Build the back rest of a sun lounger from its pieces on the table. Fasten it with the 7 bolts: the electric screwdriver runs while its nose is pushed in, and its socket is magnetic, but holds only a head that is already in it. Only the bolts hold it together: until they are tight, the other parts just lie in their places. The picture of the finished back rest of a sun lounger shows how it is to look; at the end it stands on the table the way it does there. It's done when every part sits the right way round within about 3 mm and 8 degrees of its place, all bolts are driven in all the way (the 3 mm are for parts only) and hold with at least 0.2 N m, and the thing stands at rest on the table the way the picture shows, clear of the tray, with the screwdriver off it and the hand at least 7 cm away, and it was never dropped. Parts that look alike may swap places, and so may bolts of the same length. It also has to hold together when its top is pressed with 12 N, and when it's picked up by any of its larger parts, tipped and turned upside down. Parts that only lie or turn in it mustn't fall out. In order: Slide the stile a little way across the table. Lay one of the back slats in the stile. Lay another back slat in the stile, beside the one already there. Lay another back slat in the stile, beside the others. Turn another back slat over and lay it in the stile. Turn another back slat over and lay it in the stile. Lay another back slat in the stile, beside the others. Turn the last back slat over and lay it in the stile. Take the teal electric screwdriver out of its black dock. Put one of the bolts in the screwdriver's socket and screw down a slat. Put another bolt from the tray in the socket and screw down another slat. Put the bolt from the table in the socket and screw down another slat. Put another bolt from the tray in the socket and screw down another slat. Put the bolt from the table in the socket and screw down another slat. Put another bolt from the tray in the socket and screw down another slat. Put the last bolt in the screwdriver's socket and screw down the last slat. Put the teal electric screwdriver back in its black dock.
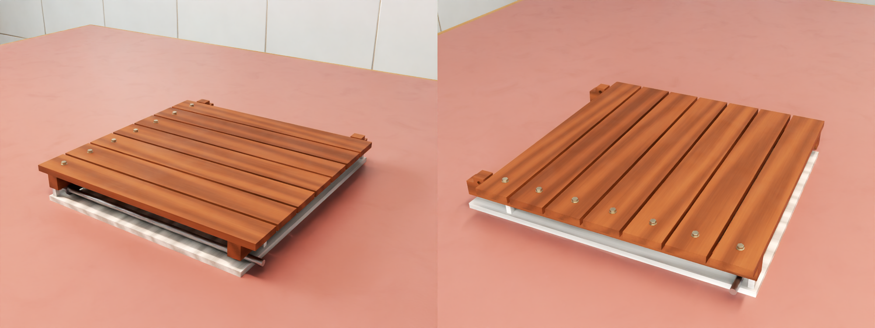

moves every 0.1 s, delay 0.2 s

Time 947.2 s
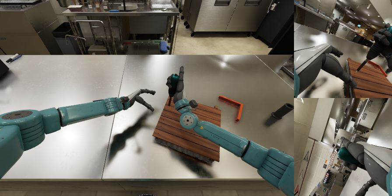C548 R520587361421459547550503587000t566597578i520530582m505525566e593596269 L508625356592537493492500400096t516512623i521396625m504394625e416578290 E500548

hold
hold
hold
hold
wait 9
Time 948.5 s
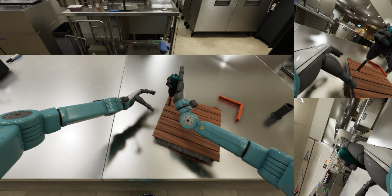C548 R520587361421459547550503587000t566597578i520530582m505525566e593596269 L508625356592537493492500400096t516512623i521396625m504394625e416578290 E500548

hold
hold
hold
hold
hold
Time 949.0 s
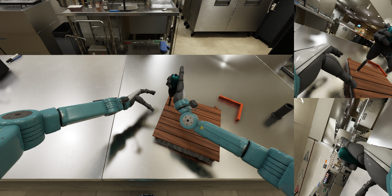C548 R520587361421459547550503587000t566597578i520530582m505525566e593596269 L508625356592537493492500400096t516512623i521396625m504394625e416578290 E500548

hold
hold
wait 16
R500501500
hold
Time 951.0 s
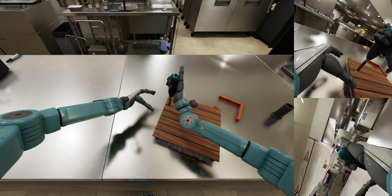C548 R520587361421459547550503587000t566597578i520530582m505525566e593596269 L508625356592537493492500400096t516512623i521396625m504394625e416578290 E500548

hold
R499500500
R499501500
hold
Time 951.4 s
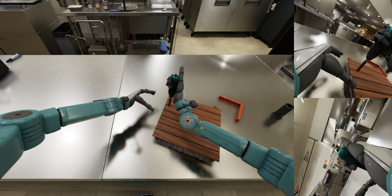C548 R520588361421459547550503587000t566597578i520530582m505525566e593596269 L508625356592537493492500400096t516512623i521396625m504394625e416578290 E500548

R500501500
hold
hold
R500500500
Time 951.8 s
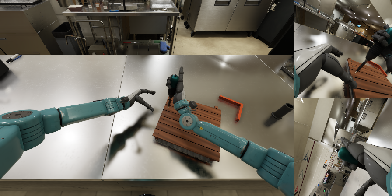C548 R519588361421459547550503587000t566597578i520530582m505525566e593596269 L508625356592537493492500400096t516512623i521396625m504394625e416578290 E500548

R500501501
hold
R499500500
R499501500
hold
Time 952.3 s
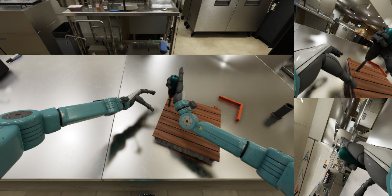C548 R520589361421459547550503587000t566597578i520530582m505525566e592596269 L508625356592537493492500400096t516512623i521396625m504394625e416578290 E500548

hold
R500500500
R500501500
hold
R499501500
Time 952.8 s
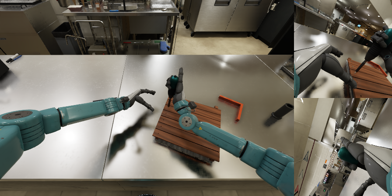C548 R519589361421459547550503587000t566597578i520530582m505525566e592596269 L508625356592537493492500400096t516512623i521396625m504394625e416578290 E500548

R499501500
hold
hold
hold
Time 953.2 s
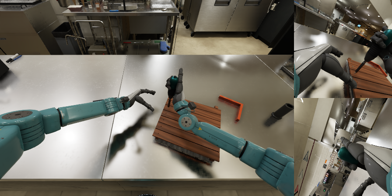C548 R519590361421459547550503587000t566597578i520530582m505525566e592596269 L508625356592537493492500400096t516512623i521396625m504394625e416578290 E500548

hold
hold
Re489516485
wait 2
R501499500500500500500 Lt500496502i500501501m500501500
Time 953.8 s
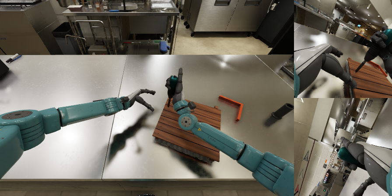C548 R519590361421459547550503587000t566597578i520530582m505525566e590598267 L508625356592537493492500400096t516512623i521396625m504394625e416578290 E500548

L501499500499500498500t500490502i500507501m500507500
R500500500 L503496500499500496500t500486501i500512501m500512500
L505493499499500492500i500512500m500512500
R500500500 L508489498499500487500t500493500i500510500m500512500
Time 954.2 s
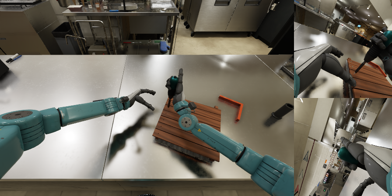C548 R519590361421459546550504587000t566597578i520530582m505525566e589600265 L508624356593536492492500400091t515506624i521401626m504398625e416578290 E500548

R500501500 L510487498499500484500i500510500m500512500
R500501500 L512485498499500483500t499498498i500504500m500506500
R500501500 L513484498499500483500t500493500i500503500m500505500
L514484498499500483500t500495500i500502500
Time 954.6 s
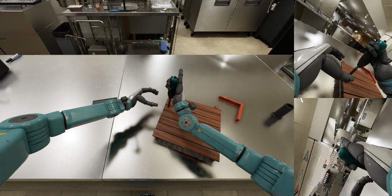C548 R519591361421459546550503587000t566597578i520530582m505525566e589600265 L512619356598517492492500400066t515496625i521415626m504414625e419581289 E500548

L516487499499500486500t501483499i500512499m500507499
L518490498499500491500t502470495i500522497m500512498
L520494497499500495500t500501500i500498500m500499500
L521498497
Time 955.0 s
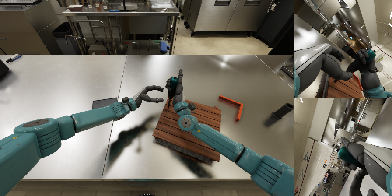C548 R519591361421459546550503587000t566597578i520530582m505525566e589600265 L518612355600496491491500400046t516483624i521424625m504420625e425585288 E500548

L518499499
L514499500t499500500i500502500m500501500
L510500500m500505500
L507500499t500495500i500505500
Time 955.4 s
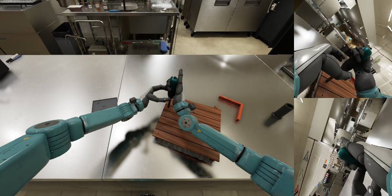C548 R519591361422459546550503587000t566597578i520530582m505525566e589600265 L526610355599492491491500400054t515487625i521419626m504418625e432587287 E500548

L504499499t500495500i500505500m500505500
L502499500t500496500i500506500m500505500
Lt500496500i500506500m500505500
Lt500496500i500506500m500505500
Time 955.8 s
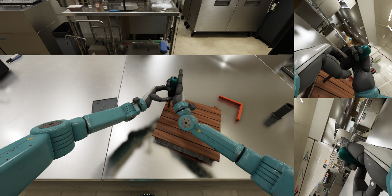C548 R519591361421459546550503587000t566597578i520530582m505525566e589600265 L529610354599493492491500400041t515481625i521426626m504424625e434587288 E500548

Lt500496500i500501500m500505500
Lt500501500m500505500
Lm500505500
Lt500497499i500504499m499500500
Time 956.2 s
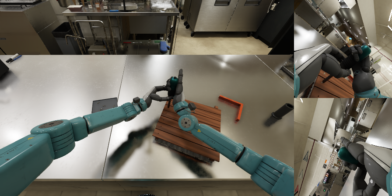C548 R519591361422459547550504587000t566597578i520530582m505525566e589600265 L529610355599493492492500400033t515478625i521430626m505430625e435587288 E500548

Lt501481496i500513497m500505498
Lt503468489i500522493m500509496
Lt504463485i499526490m501513495
hold
Li499527490m500513495
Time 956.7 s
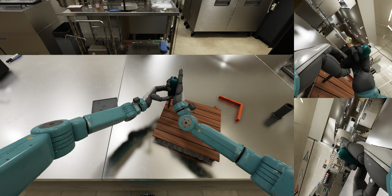C548 R519591361422459547550504587000t566597578i520530582m505525566e589600265 L529610354599493492491500400027t515474624i521431625m504433625e435587288 E500548

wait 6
R500501501 L500500500
R500502501 L500501500
R500502500
R500502500
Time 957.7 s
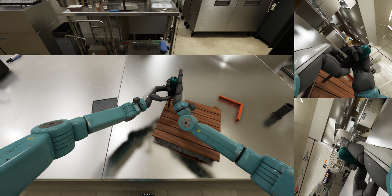C548 R519591361422459547550503587000t566597578i520530582m505525566e589600265 L529610355599493492492499400027t515474624i522431625m504433625e435587288 E500548

R500503500 L500500499
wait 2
R501503500 L500500500
L500501500
hold
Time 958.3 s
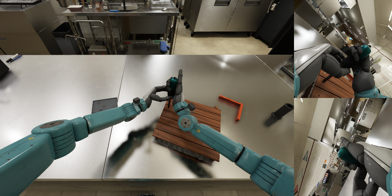C548 R519592361421460547550503587000t566596578i520530582m505525566e589600266 L529611355599493492492499400027t515474624i522431625m504433625e435587288 E500548

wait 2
L500501499
hold
L500502500
R500503500
hold
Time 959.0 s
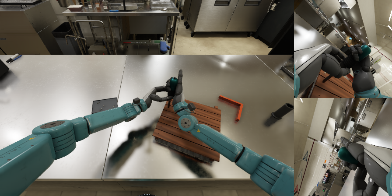C548 R519592361421460547550503587000t566596578i520530582m505525566e589600266 L529611355599493492492500400027t516474624i522431625m504433625e435587288 E500548

hold
hold
hold
L500501500
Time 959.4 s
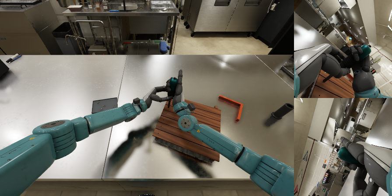C548 R519592361421460547550503587000t566596578i520530582m505525566e589600266 L529611355599493491491500400027t516474624i522431625m504433625e436587288 E500548

R500503500
hold
L500501500i497528489
hold
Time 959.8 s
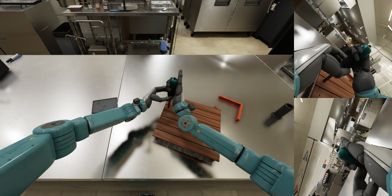C548 R519592362421460547550503587000t566596578i520530582m505525566e589600266 L529612355599493492491500400027t516474624i522431625m504433625e436587288 E500548

Lm501512496
Li502527490
R500502500
L500501499
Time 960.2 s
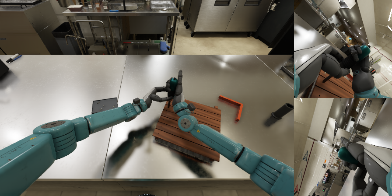C548 R519593362421460547550504587000t566596578i520530582m505525566e589600266 L529611355599492491491500400027t514474624i517431625m503433625e436587288 E500548

hold
R501503500
Lt504465486m501513495
hold
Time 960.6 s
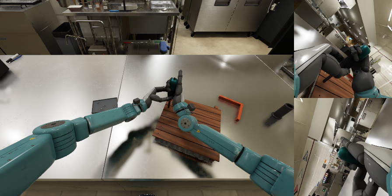C548 R519593362421460547550503587000t566596578i520530582m505525566e589600266 L529611355599493492492500400027t514474624i518431625m504432625e436587288 E500548

R500502500 L500501500
hold
Li502527490
hold
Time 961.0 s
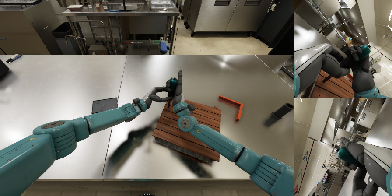C548 R519593362421460547550504587000t566596578i520530582m505525566e589600266 L529612355599493492492500400027t514474624i518431625m504432625e436587288 E500548

L500501499
R501503500
hold
R501502500 L500501500
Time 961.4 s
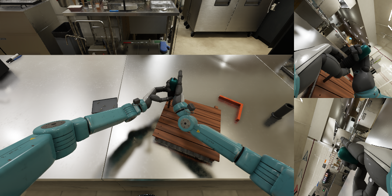C548 R519593362421460547550503587000t566596578i520530582m505525566e589600266 L529612355599493492492500400027t515474624i521431625m504432625e436588288 E500548

hold
Lt502465485
R500502500
hold
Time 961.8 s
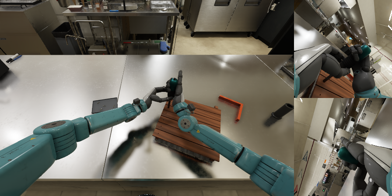C548 R519593361421460547550504587000t566596578i520530582m505525566e589600266 L529612355599493492492500400027t515474624i521431625m504433625e436588288 E500548

L500501500
hold
hold
R501503500
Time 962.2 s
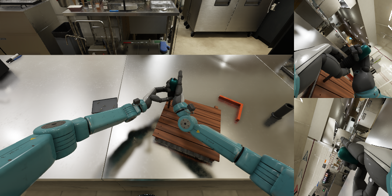C548 R519593361421460547550503587000t566596578i520530582m505525566e589600266 L529612355599493492492500400027t515474624i521431625m504433625e436588288 E500548

L500501500
R500502500
hold
R500502500 L500501500
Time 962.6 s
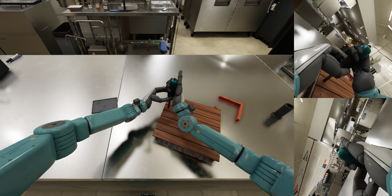C548 R519593361421460547550503587000t566596578i520530582m505525566e589600266 L529612355599493492492500400027t515474624i521431625m504433625e436588288 E500548

hold
hold
R501503500 L500501500
hold
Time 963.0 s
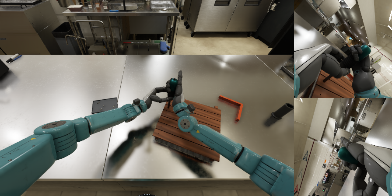C548 R519593361421460547550503587000t566596578i520530582m505525566e589600266 L529612355599493492492500400027t515474624i521431625m504433625e436588288 E500548

hold
hold
hold
R500502500
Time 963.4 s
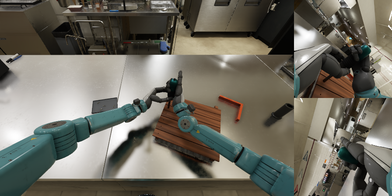C548 R519594361421460547550503587000t566596578i520530582m505525566e589600266 L529613355599493492492500400027t515474624i521431625m504433625e436588288 E500548

Re484515484 Li499528489e503511490
hold
hold
hold
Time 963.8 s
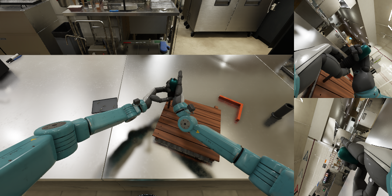C548 R519593361421459546550503587000t566596578i520530582m505525566e586603263 L529612355599493491491500400027t515474624i522431625m504433625e437589286 E500548

L500501500
R500503500 L500501500
hold
Ri501500488 L500501500m501512496
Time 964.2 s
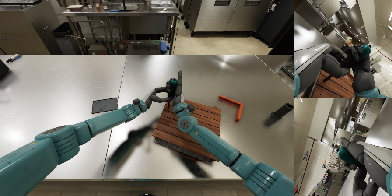C548 R519594361421460547550503587000t566596578i520529582m505525566e585604262 L529613355599493492492499400027t515474624i522431625m504433625e437591285 E500548

L500501499
R501503500
hold
L500501500
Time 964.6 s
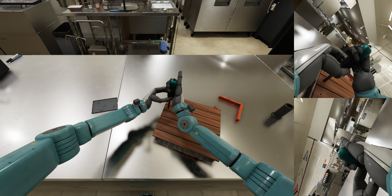C548 R519594361421460547550503587000t566596578i520529582m505525566e584604262 L529613355599493492492499400027t515474624i522432625m505433625e437591285 E500548

Lt503464485
L500502500
hold
hold
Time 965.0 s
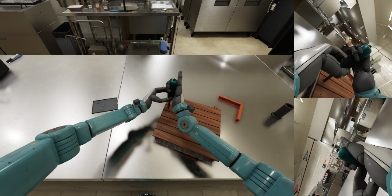C548 R519594361421460547550503587000t566596578i520529582m505525566e584604262 L529613355599493492492499400027t516474624i523432625m505433625e437591285 E500548

R501503500
hold
L500500500
hold
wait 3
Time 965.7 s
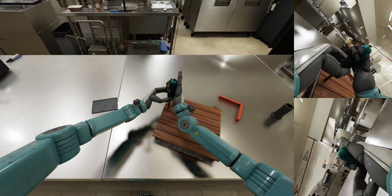C548 R519594361421460547550503587000t566596578i520529582m505525566e584604262 L529613355599493492491499400027t516474624i523432625m505433625e437591285 E500548

Re498502499
hold
R500502500 L500499500
R501499500 L500498500t501472490i498521493m500509497
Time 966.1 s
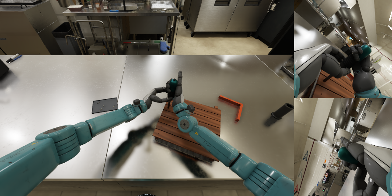C548 R519594361421460547550503587000t566596578i520529582m505525566e584605261 L529613355599493492491499400027t516474624i523432625m505433625e437591285 E500548

R500498500 L500496500t500490498i499507498m500503499
R500498500 L500496500t500501500i500499500m500499500
R500498500 L500496500t500501500i500499500m500499500
Lt500502500i500499500m500499500
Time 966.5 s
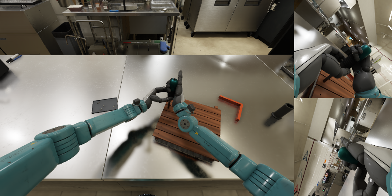C548 R519593361421460547550503587000t566596578i520529582m505525566e584605261 L529612355599493492491499400028t516475624i522431625m505433625e437590285 E500548

Lt501502500i500498500m500498500
R500498500500499500500 L499499500t501506500i500495500m500495500
R500499499500497500500 L494500500t500511500i500490500m500488500
R499499499500496499500 L487501501t500511500i499489500m500488500
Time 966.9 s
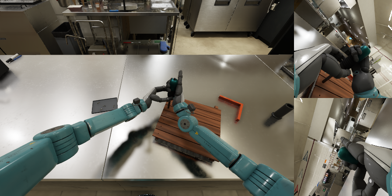C548 R519593361421459547550504587000t566596578i520529582m505525566e584605261 L529611355599493491491500400034t515478624i522428625m505430626e436590285 E500548

R499498499499496499500 L479502501t499507500i499494500m500493500
R499498499499496499500 L473502501t500502500
R499497500500497500500 L472501501m499500500
R500496500500497500500 L474501501
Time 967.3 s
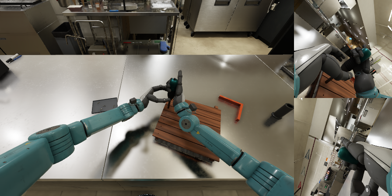C548 R519593361419459543545504589000t566597578i520529582m505525566e586603262 L524612355599493492492500400056t515489624i522417626m505418626e432590285 E500548

R500498500 L478501502
R500498500 L483501502
R500498500500501499500 L491501502
R500498500500502499500
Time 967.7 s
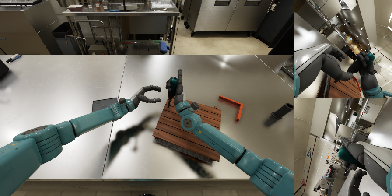C548 R519592360418459539542504591000t566597578i520529582m505525566e588601264 L514612356599493492492500400056t515489624i521417626m504418626e424589284 E500548

R500498501499503499500 L500500500
hold
R500499500500501499500
R500499500
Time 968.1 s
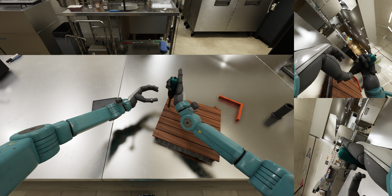C548 R519591361419459541544504590000t566597578i520529582m505525566e587603262 L511613356599493492492500400056t515489624i521417626m504418626e423588284 E500548

hold
hold
hold
hold
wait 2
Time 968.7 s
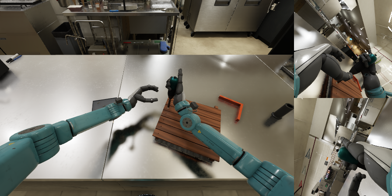C548 R519591361419459542545503589000t566597578i520529582m505525566e587603262 L511613356599493492492500400056t515489624i521417626m504418626e423588284 E500548

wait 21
Lt499501500i499498500m500503499
Lt500508501i498491501m500517491
Lt500516500i496484500m501533474
Lt500520499i495482498m502533458
Lt500515498i498487498m500519465
Li498493498m500504479
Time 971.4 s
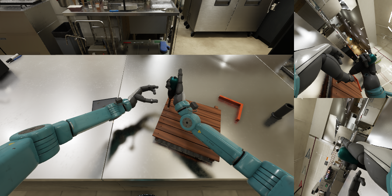C548 R519591361419459542545503589000t566597578i520529582m505525566e587603262 L511613356599493492492500400059t515497625i519408626m506438614e423588284 E500548

Li498497499m501502493
Lm501501495
Li499500500
hold
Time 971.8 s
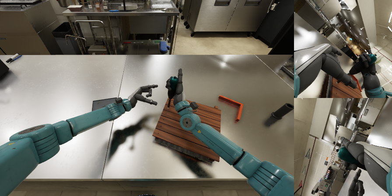C548 R519591361419459542545503589000t566597578i520529582m505525566e587603262 L511613356599493492492500400072t515512623i516394624m506457578e423588284 E500548

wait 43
R500498500 L497500499501501501500t500494501i500506501
R500496500 L493501499502502502500t500489501i500511501
R501490499 L486503499503503505500t500488501i500512501
R502484498500501500500 L479506499505504509500t500489498i500512494
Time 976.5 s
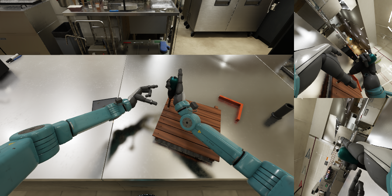C548 R519591361419459542545503589000t566597578i520529582m505525566e587603262 L510613356599493491491500400069t515510624i515397624m506457575e423588284 E500548

R504477495 L472507498507506512500t500489493i500513487
R508471491499501499500 L467508498508508513500t500488485i501512484
R512468488499502499500 L468508499507508513500t500490485i501510489
R515468485501502499500e505505483 L473507499507507512500t501491489i501510495
